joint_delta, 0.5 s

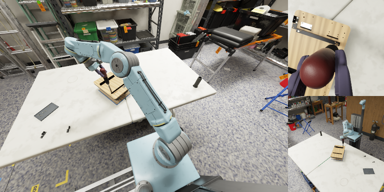R joints -16 50 35 53 -93 146 -75, 572 246 299, -25 -42 -87, -86 51 0, 34. Torso joints 483. Base. Camera 11 159 704, 59 -21 -78, -34 -94 0

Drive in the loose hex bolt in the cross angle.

R500500500500500500501492
